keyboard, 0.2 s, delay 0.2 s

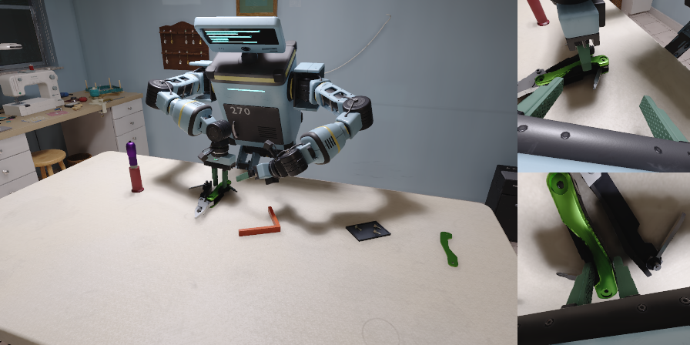R -147 558 1160, -3 100 0, -91 -3 42, 28. L -23 508 1110, -65 51 57, 73 22 64, 110. Base. Camera 601, 0 40 91, 100 0 0

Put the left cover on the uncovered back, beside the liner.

R> r22 w1 z6
